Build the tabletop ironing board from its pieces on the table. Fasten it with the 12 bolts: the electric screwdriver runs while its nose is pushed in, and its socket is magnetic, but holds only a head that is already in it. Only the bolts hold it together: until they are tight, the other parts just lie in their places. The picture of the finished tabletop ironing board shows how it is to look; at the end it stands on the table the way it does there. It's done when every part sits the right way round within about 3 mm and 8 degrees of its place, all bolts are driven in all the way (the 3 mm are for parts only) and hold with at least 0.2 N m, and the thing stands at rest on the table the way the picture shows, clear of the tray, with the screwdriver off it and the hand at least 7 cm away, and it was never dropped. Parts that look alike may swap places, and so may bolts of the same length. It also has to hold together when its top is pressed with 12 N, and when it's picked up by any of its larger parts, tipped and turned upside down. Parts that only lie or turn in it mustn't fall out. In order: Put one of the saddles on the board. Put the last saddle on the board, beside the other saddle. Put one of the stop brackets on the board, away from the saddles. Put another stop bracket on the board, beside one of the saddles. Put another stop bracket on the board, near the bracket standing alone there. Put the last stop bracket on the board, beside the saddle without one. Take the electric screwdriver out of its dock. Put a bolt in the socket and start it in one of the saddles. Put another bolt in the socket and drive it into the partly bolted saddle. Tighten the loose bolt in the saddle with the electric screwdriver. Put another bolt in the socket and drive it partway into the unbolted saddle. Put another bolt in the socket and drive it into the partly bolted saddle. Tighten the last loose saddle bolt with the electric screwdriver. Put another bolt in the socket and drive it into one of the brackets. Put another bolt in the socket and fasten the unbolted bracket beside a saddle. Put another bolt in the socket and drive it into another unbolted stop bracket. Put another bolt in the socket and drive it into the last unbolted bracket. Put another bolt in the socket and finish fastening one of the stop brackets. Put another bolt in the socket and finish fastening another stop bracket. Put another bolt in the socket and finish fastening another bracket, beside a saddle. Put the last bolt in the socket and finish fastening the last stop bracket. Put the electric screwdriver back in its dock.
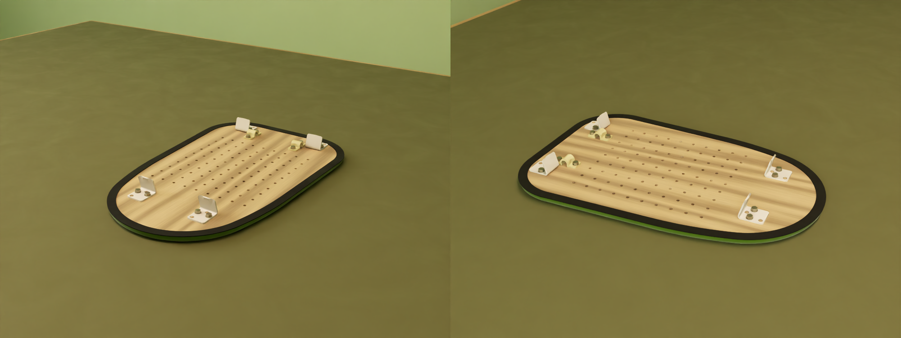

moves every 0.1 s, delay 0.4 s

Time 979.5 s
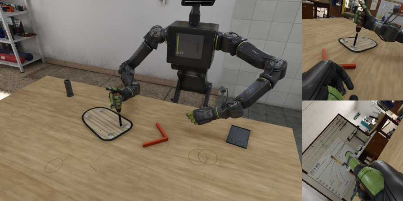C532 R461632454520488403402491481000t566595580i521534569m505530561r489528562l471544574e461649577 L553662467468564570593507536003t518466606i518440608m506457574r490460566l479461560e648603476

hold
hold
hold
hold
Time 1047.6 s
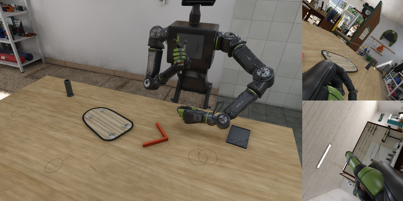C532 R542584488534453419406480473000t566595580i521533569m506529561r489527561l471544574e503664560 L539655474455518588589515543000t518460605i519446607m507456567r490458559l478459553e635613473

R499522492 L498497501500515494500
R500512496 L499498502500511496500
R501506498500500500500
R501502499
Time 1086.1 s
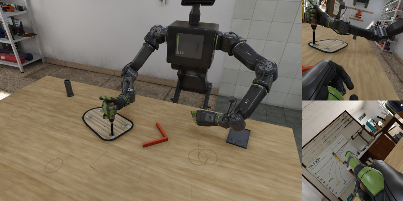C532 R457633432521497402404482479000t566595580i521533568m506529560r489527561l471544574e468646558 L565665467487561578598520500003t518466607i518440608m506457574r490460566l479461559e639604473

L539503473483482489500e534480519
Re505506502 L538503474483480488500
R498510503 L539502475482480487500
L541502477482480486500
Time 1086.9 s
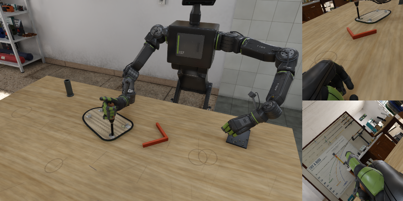C532 R457634432521496402404482480000t566595580i521533568m506529560r489527561l471544574e468647558 L599672443482592535591502541003t518466607i518440608m506457574r490460566l479461559e668592489

L500513500e499506499
L498504499
L499501501500500499500
R499508503
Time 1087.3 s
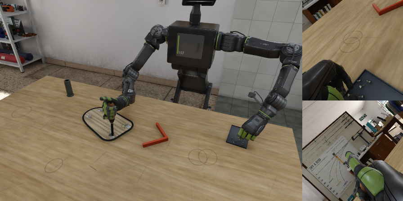C532 R457634432521496402404482480000t566595580i521533568m506529560r489527560l471544574e468647558 L610676435490599512581500559003t518466607i518440608m506457574r490460566l479461559e673593493

hold
L499499500
R500508502499500499500
hold
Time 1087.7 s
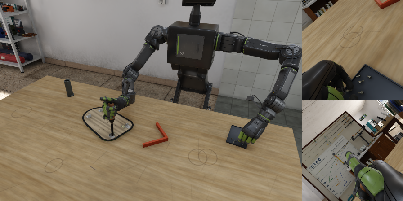C532 R457634432521496402404482480000t566595580i521533568m506529560r489527560l471544574e468648558 L610678435491599512581500559003t518466607i518440608m506457574r490460566l479461559e673593493

hold
R499508501
hold
hold
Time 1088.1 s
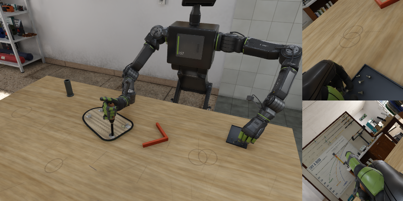C532 R457634432522496402404481480000t566595580i521533568m506529560r489527560l471544574e468648558 L610678434491599512581500559003t518466607i518440608m506457574r490460566l479461559e673593493

hold
hold
hold
hold
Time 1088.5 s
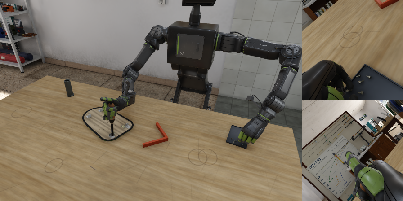C532 R457635432522496402404481480000t566595580i521533568m506529560r489527560l471544574e468648558 L610678435491599512581500559003t518466607i518440608m506457574r490460566l479461559e673593493

hold
hold
hold
hold
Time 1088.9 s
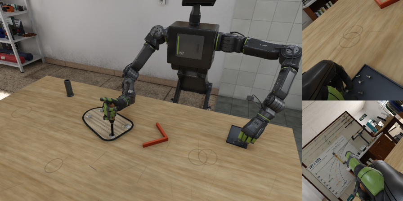C532 R457635432522496402404481479000t566595580i521533568m506529560r489527560l471544574e468648558 L610678434491599512581500559003t518466607i518440608m506457574r490460566l479461559e673593493

Ri500501496
hold
R499503502499500499500
R499499501500500499500
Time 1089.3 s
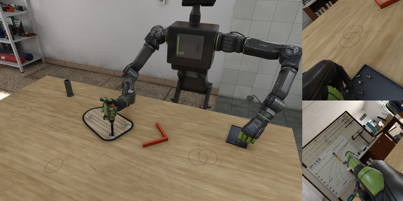C532 R457635432522496403404481479000t566595580i521533568m506529560r489527560l471544574e468647558 L610678434491599512581500559003t518466607i518440608m506457574r490460566l479461559e673593493

R499496500500500499500
R500496501500500500500
R501497502500500500500
hold
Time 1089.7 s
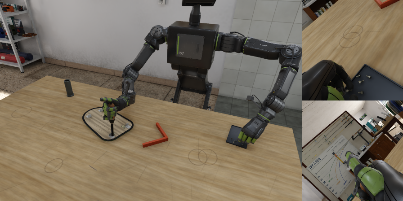C532 R457634432522497402404482479000t566595580i521533568m506529560r489527560l471544574e467647558 L610679434491599512581500559003t518466607i518440608m506457574r490460566l479461559e673593493

R499502504498500499500
R499511507495500499500
R499514506
R500510502
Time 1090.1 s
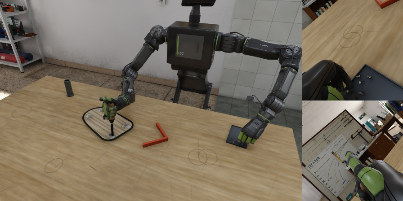C532 R457634431522498402404482479000t566595580i521533568m506529560r489527560l471544574e467647558 L610679434491599512581500559003t518466607i518440608m506457574r490460566l479461559e673593493

R499509500
R498507500500501498500
R499505500501500499500
R500501500501500499500
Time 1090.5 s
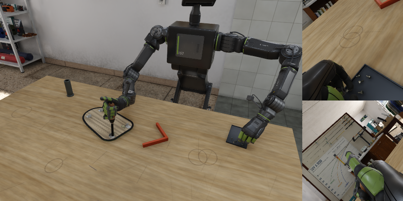C532 R457634433522494403404481479000t566595579i521533568m506529560r489527560l471544574e469649559 L610678435491599512581500559003t518466607i518440608m506457574r490460566l479461559e673593493

R500498500
R500496501501500500500
R501497502
R500497502
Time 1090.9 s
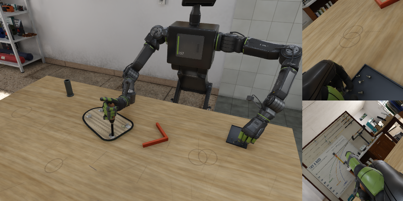C532 R457635432522497403404482479000t566595579i521533568m506529560r489527560l471544574e468648558 L610679434491599512581500559003t518466607i518440608m506457574r490460566l479461559e673593493

hold
hold
hold
hold
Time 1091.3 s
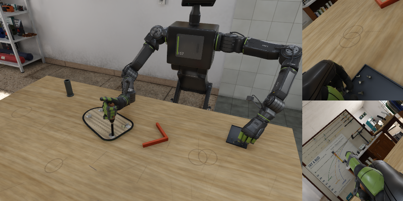C532 R458634432522498402404482479000t566595579i521533568m506529560r489527560l471544574e467647558 L610679434491599512581500559003t518466607i518440608m506457574r490460566l479461559e673593493

hold
hold
hold
hold
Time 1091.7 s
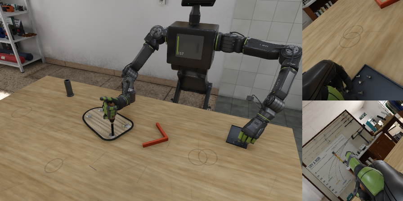C532 R458634432522497402404482479000t566595580i521533568m506529560r489527560l471544574e467647558 L610678434491599512581500559003t518466607i518440608m506457574r490460566l479461559e673593493

hold
hold
hold
hold
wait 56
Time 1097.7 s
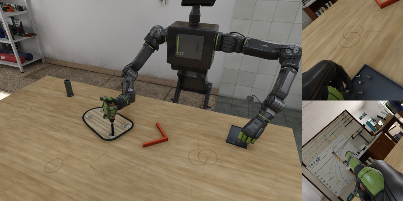C532 R458634432522497402404482479000t566595580i521533568m506529560r489527560l471544574e467647558 L610679434491599512581500559003t518466607i518440608m506457574r490460566l479461559e673593493

hold
hold
hold
hold
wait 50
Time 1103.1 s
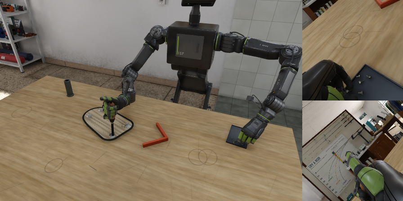C532 R458634432522497402404482479000t566595580i521533568m506529560r489527560l471544574e467647558 L610679434491599512581500559003t518466607i518440608m506457574r490460566l479461559e673593493

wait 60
R500498501
R504499501500500503500 L499499501500505500500t500499500i500501500
R510501501500500506500 L498499501500511500500t500498500i500502500
R514503501500500509500 L498499501500514500500t500498499i500503499r500500499
R515503501500500510500 L498498501500516500500t500496497i501505497m500500497r500500498l500500498
R515503500500500510500 L498498501500517500500t500493496i501507496r500500497l501500497
R514503500500499509500 L498499501499517500500i501506497m501500497r500500497
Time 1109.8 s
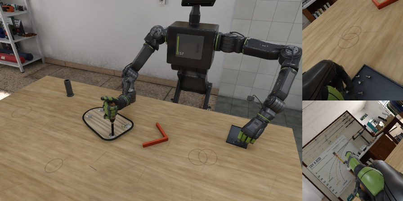C532 R460634432522498402405478479000t566595580i521533568m506529560r489527560l471544574e468648558 L610679434492599513585500553002t518465607i518440608m506457574r490460566l479461559e672594492

R514504501500499509500 L497500501500517500500t501493497i501506497m501500497r500500497l501499497
R514504503500499510500 L498501501500516500500i501505498m500500497r500500497
R512502503500500508500 L499504501500511500500t501496499i501505499m500500497r500500497l500500498
R508499503499500505500 L499506501t499504503i499497503m499500506r500499504l500501504
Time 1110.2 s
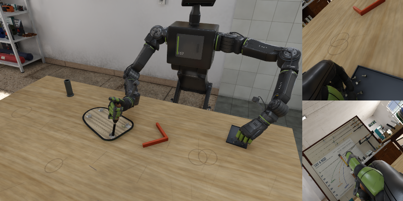C532 R466636431522502403409465478000t566595580i521533568m506529560r489527560l471544574e470649558 L609679434495599514595500530000t518459603i519446605m506457571r490460563l479461557e669596489

R505491502499499503500 L499506502i499497502l500501505
R502482502500500502500 L500503503
R500477501 L500501504t500501501r500500502
R499479501 L499500506
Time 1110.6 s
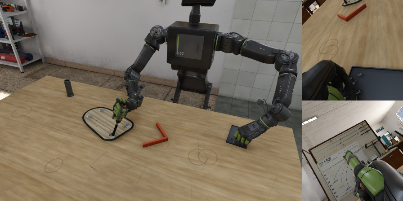C532 R471638432523504403413455478000t566595580i521533568m506529560r489527560l471544574e471650558 L609681434498599515599500514000t518459604i519447606m506457569r490460561l479461555e665598486

R498485501 L498500508
L498499508
L499496506
R500499501 L499492504t500504500i499497500
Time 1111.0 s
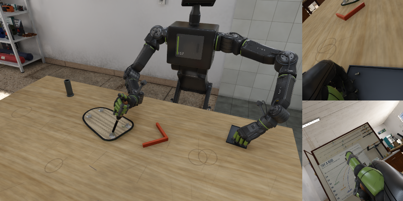C532 R472630432523505403414454478000t566595580i521533568m506529560r489527560l471544574e470649557 L608682436498599515599500515000t517462607i519443608m506457574r490460566l479461560e665599486

L500487499
L501484494i500497500
L501488494
Li500499500
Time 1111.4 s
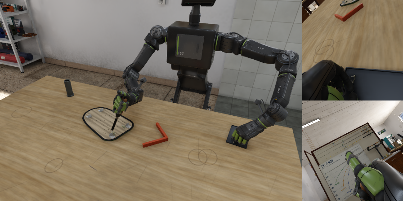C532 R472629432523505403414454478000t566595580i521533568m506529560r489527560l471544574e469648557 L608681438498599515599500515000t517463607i518443608m506457574r490460566l479461560e667598487

hold
hold
hold
hold
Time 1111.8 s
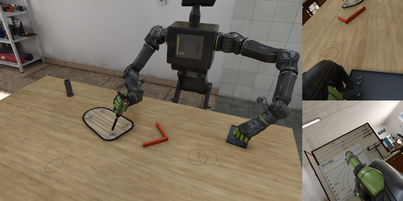C532 R472629432523505403414454478000t566595580i521533568m506529560r489527560l471544574e469648557 L608677436498599515599500515003t517466607i518440608m506457575r490460566l479461560e667597487

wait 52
L500498496
L502497488
L503496483
L502495483
L501495489
L501497496
hold
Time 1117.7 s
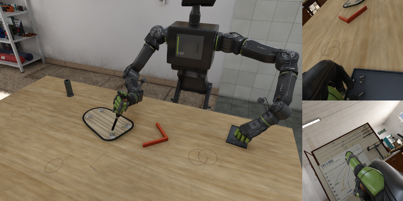C532 R472629432523505403414454478000t566595580i521533568m506529560r489527560l471544574e469648557 L609677432498599515599500515003t517466607i518440608m506457575r490460566l479461560e664597485

hold
L499498501
hold
hold
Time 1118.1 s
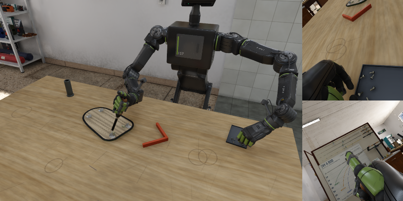C532 R472629432523505403414454478000t566595580i521533568m506529560r489527560l471544574e469648557 L610676428498599515599500515003t517466607i518440608m506457575r490460566l479461560e662598483

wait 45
L499500505500495500500
L499501509500490500500
L500503513500484500500
L500504515500480500500
L499503514499482500500
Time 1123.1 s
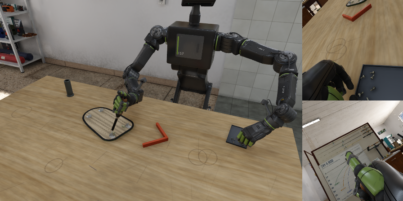C532 R472629431523505403414454478000t566595580i521533568m506529560r489527560l471544574e469648557 L609676428497599515598500518003t517466607i518440608m506457575r490460566l479461560e663597484

L498501511499487500500
L498500507500493500500
hold
hold
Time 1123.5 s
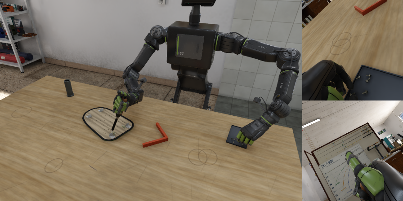C532 R472629432523504403414454478000t566595580i521533568m506529560r489527560l471544574e469648557 L609678433494599514591500542003t517466607i518440608m506457575r490460566l479461560e670596491

hold
hold
hold
hold
hold
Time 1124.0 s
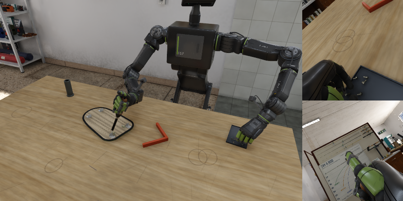C532 R472629432523505403414454478000t566595580i521533568m506529560r489527560l471544574e469648557 L609678435493599513588500547003t517466607i518440608m506457575r490460566l479461560e672595492

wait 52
L499499501500504500500
L499501502500512500500
L498503503500519500500
L498503502500524500500
L497503502500525500500
L498502502500522500500
L499502503500515500500
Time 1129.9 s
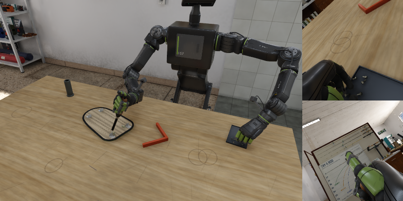C532 R472629432523505403414454478000t566595580i521533568m506529560r489527560l471544574e469648557 L609679435495599514593500537003t517466607i518440608m506457575r490460566l479461560e669597490

L500502502500507500500
L500503502
L500503502
L500503501
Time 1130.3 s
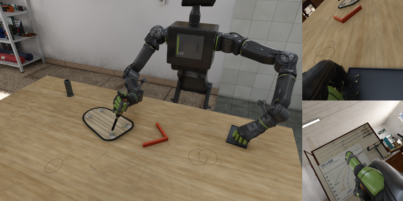C532 R472629431523505403414454478000t566595580i521533568m506529560r489527560l471544574e469648557 L608681435499599515600500504003t517466607i518440608m506457575r490460566l479461560e663600484

L499502500
L499502501
hold
L500502502
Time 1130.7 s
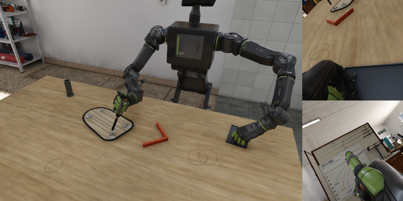C532 R472629432523505403414454478000t566595580i521533568m506529560r489527560l471544574e469648557 L608683436500599515600500500003t517466607i518440608m506457575r490460566l479461560e662601484

hold
hold
Lt500501501
hold
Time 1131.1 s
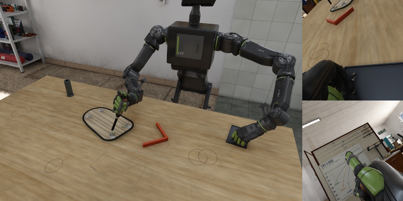C532 R472629432523505403414454478000t566595580i521533568m506529560r489527560l471544574e469648557 L608683436500599515600500500002t517466606i518440608m506457575r490460566l479461560e662601484

hold
Li499499501
hold
Lt500500501i500501500
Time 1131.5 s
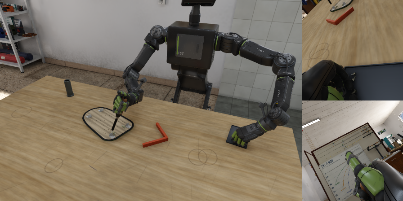C532 R472629432523505403414454478000t566595580i521533568m506529560r489527560l471544574e469648557 L608683436499599515600500500002t517466606i518440607m506457575r490460566l479461560e662601484

Lt500497499i500503499m500500498r500500498l500500499
Lt501495498i501504498m501500497r500500497l500500497
Lm501500497l501500497
Lt500497499i500502499m500500497r500500497
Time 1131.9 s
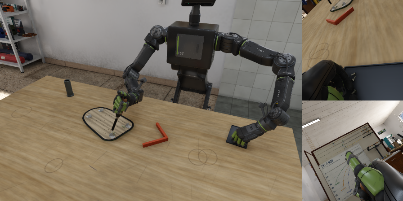C532 R472629432523505403414454478000t566595580i521533568m506529560r489527560l471544574e469648557 L608683436500599515600500500003t517466606i518440607m506457575r490460566l479461560e662601484

Li500502500m500500497r500500497l501499497
L501498501m500500497
Lt500499500m500500497r500500497l500500498
L500501501t500498500i500501500m500500497r500499497l500500498
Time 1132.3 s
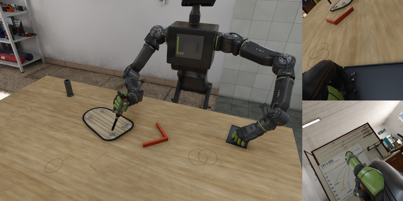C532 R472629432523505403414454478000t566595580i521533568m506529560r489527560l471544574e469648557 L608684436500599515600500500000t518462604i519444606m507457572r490460563l479461557e662601484

Li500502500m500500497l500500498
L500498502t500499501i500501501m500500497r500499498
Lt500498500m500499498l500499499
L500498501t500497500i500502500m500499498r499499498
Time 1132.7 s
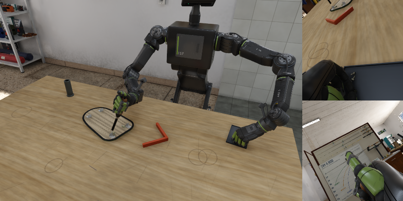C532 R472629432523505403414454478000t566595580i521533568m506529560r489527560l471544574e469648557 L608684436500599515600500500000t518461604i519446606m507457568r490460560l479460554e662601484

L500501501t500497499l500499499
Li500503499m500499499r500499499l500499499
Lt500497499r500499499
hold
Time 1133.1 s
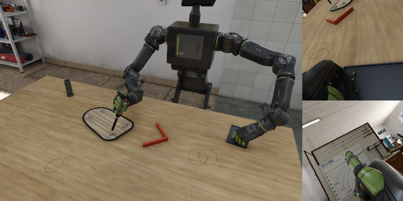C532 R472629432523505403414454478000t566595580i521533568m506529560r489527560l471544574e469648557 L608683436500599515600500500000t518460605i519446606m507456564r490459557l479460552e662601484

hold
hold
hold
hold
L499499502t500498499i500502499e498497499
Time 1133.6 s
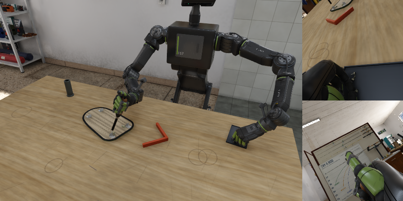C532 R472629432523505403414454478000t566595580i521533568m506529560r489527560l471544574e469648557 L608683436500599515600500501000t518460605i519446607m507455563r490457556l478458551e662601484

L499495502m500500501r500500501l500500501
L499490502
L500487502t500499500i500501500m500501502r500500502l501501502
L500485502m500501502
L499487502m500501502r500501502
Lt500498499i500502499m500500502l500500501
L500497501
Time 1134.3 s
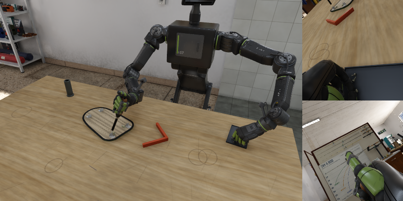C532 R472629431523505403414454478000t566595580i521533568m506529560r489527560l471544574e470647557 L608681436500599515600500501000t518460605i519446607m507455564r490458557l478458552e663599484

hold
hold
hold
hold
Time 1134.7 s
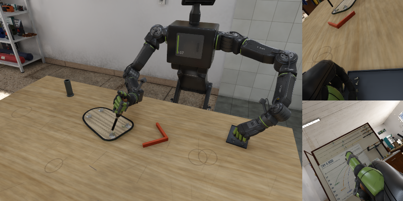C532 R472629432523505403414454478000t566595580i521533568m506529560r489527560l471544574e470647557 L608678436500599515600500501000t518460606i519446607m507456566r490459559l479459553e664598485

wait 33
R501497502 L497497502
R507491506499499500500 L490495506504499501500
R515484511498498500500 L481493510508497503500
R524477516496498500500 L471490513512495505500
R532472520494497499500 L465487516516494506500
